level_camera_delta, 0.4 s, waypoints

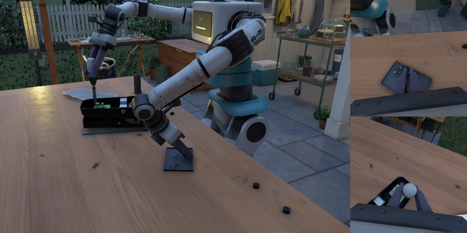R -344 295 1167, -37 86 -35, -68 0 74, 37. L 41 501 877, 51 79 34, 55 0 -84, 8. Base. Camera 1282, 0 38 92, 100 0 0

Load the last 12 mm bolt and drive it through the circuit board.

R500504500500500499490 L491488491500500500492 B500500500
